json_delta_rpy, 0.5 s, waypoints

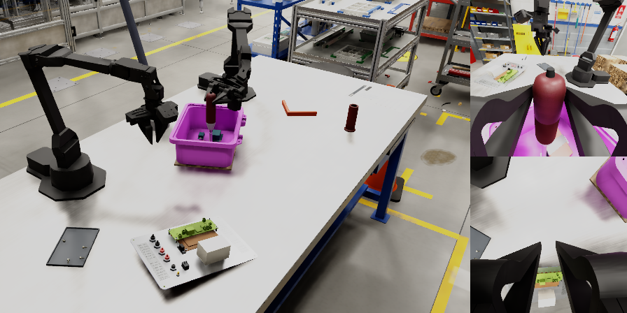R 333 -359 203, 2 0 -100, 30 95 1, 18. L 323 -69 224, -6 -97 -24, -100 6 1, 35. Camera 1162 -1195 852, -47 72 -52, 83 56 3

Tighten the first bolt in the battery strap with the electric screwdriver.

{"right": {"position": {"x": 0.1, "y": -0.1, "z": -0.3}, "rotation": {"roll": 0.0, "pitch": 0.1, "yaw": -0.1}, "grip": 0.27}, "left": {"rotation": {"roll": 0.1, "pitch": 0.0, "yaw": 0.0}, "grip": 0.38}}
